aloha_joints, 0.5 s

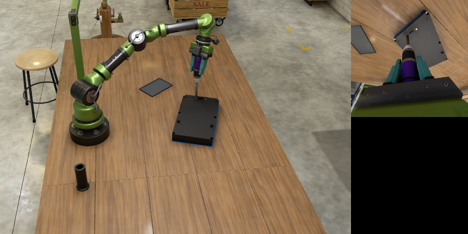R joints -41 61 -66 42 -11 139 82, 489 154 960, -19 -21 -96, 71 -70 1, 39. Camera 143 -1389 1902, 13 78 -61, 99 -14 3
[-0.711, 1.071, -1.160, 0.731, -0.197, 2.431, 1.423, 0.41]

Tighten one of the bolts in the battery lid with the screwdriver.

[-0.715, 1.063, -1.161, 0.748, -0.187, 2.418, 1.422, 0.00]
